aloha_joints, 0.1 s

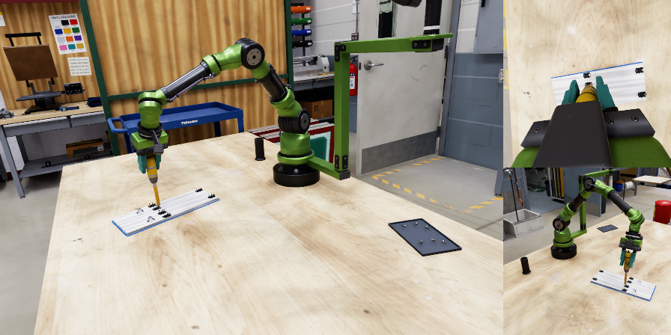R joints -25 36 -29 84 -29 69 64, 502 -41 148, 10 -42 -90, -97 -25 0, 34. Camera 621 1013 473, -38 -86 -33, -90 43 -8
[-0.442, 0.627, -0.501, 1.461, -0.507, 1.205, 1.117, 0.36]

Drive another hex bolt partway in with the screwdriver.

[-0.442, 0.629, -0.500, 1.462, -0.506, 1.202, 1.118, 0.00]
